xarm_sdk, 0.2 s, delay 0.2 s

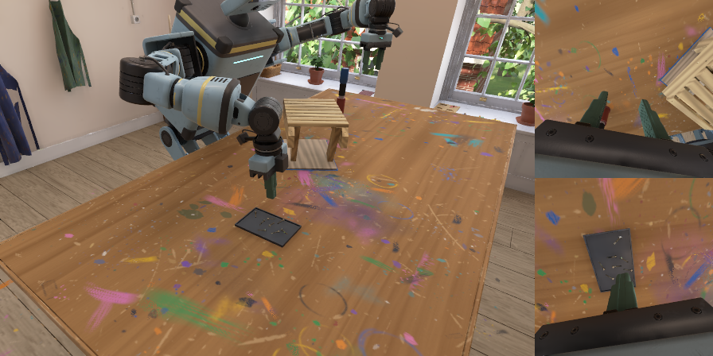R 562 -404 93, 6 6 -100, -12 99 5, 0. L 520 320 282, 0 -1 -100, -49 -87 1, 52. Base. Camera 974 -1011 563, -50 71 -50, 81 58 2
right.set_servo_cartesian([562.1, -403.5, 92.9, 177.1, 3.8, -173.1])
right.set_gripper_position(0)
left.set_servo_cartesian([520.3, 320.3, 282.2, 179.7, -0.4, -29.6])
left.set_gripper_position(402)
base.move(0.0, 0.0, 0.0)

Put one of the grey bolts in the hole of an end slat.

right.set_servo_cartesian([557.5, -405.1, 73.4, 170.5, 21.8, -154.1])
right.set_gripper_position(232)
left.set_servo_cartesian([520.2, 320.0, 282.5, 179.7, -0.4, -29.6])
base.move(0.0, 0.3, 0.0)
